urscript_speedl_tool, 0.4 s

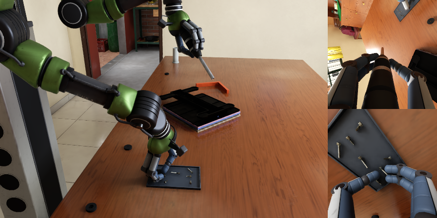R -17 506 629, -5 100 -5, -64 -7 -76, 10, tips 0 -14 129, 12 13 130, -12 13 130. L 97 204 889, 46 67 -59, -43 75 51, 20, tips 0 20 144, 12 -16 146, -12 -17 145. Base. Camera 511, -1 42 91, 100 2 0

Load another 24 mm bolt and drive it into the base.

speedl(in_tool([0.000, 0.000, 0.004, 0.00, 0.00, 0.00]), a=5) # right
rq_move(255) # right
set_thumb([0.000, 0.016, -0.009]) # right
set_index([0.000, -0.010, -0.005]) # right
set_middle([0.000, -0.008, -0.005]) # right
speedl(in_tool([0.000, 0.000, 0.000, 0.00, 0.00, 0.00]), a=5) # left
rq_move(245) # left
set_thumb([0.000, 0.000, 0.000]) # left
set_index([0.000, 0.000, 0.000]) # left
set_middle([0.000, 0.000, 0.000]) # left
set_base([0.000, 0.000, 0.000])
